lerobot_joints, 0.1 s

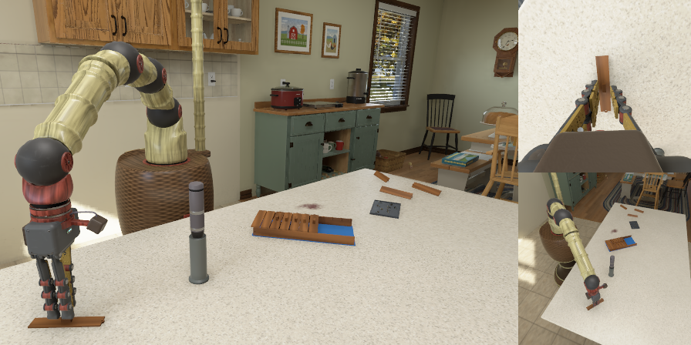R joints 42 53 18 48 0 61 88, 621 -524 44, 0 0 -100, -77 63 0, 22. Torso joints 154. Base. Camera 1309 -644 474, -72 64 -27, 66 75 2
{"j1.pos": 41.5, "j2.pos": 53.2, "j3.pos": 17.8, "j4.pos": 48.3, "j5.pos": -0.1, "j6.pos": 60.6, "j7.pos": 87.7, "grip.pos": 17, "t1.pos": 153.8, "forward.pos": 0.0, "left.pos": 0.0, "turn_left.pos": 0.0}

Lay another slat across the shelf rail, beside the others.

{"j1.pos": 41.4, "j2.pos": 53.5, "j3.pos": 18.2, "j4.pos": 48.3, "j5.pos": -0.4, "j6.pos": 59.6, "j7.pos": 87.0, "grip.pos": 17, "t1.pos": 153.8, "forward.pos": 0.0, "left.pos": 0.0, "turn_left.pos": 0.0}
